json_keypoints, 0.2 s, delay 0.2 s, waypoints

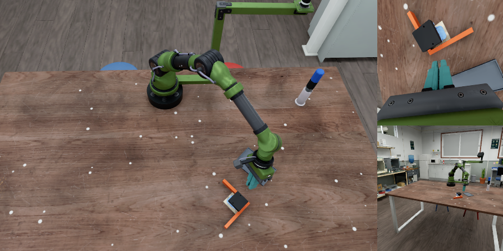R 483 321 89, 30 -9 -95, -90 -37 -25, 6. Camera 773 56 1013, -51 4 -86, 4 100 2
{"arm": {"points": [447.2, 331.8, 203.0, 494.6, 326.0, 92.1, 471.1, 316.3, 85.6]}}

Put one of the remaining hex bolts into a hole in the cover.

{"arm": {"points": [469.1, 337.0, 198.8, 516.1, 302.8, 93.0, 496.1, 286.6, 92.5]}}
